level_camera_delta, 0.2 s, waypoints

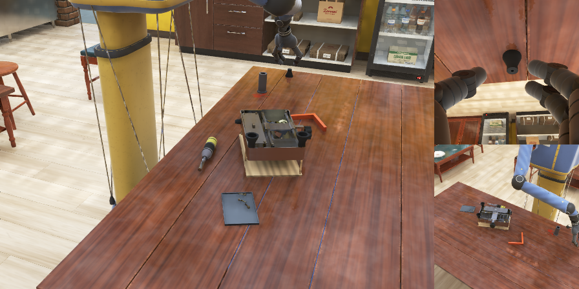R 365 656 2061, 24 88 40, -84 -2 55, 52, tips 0 -38 176, 15 37 178, -15 37 178. Base. Camera 757, 0 48 87, 100 -1 0

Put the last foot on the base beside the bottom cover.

R500507509499497499499t500500500i500501500m500500500 B500500500
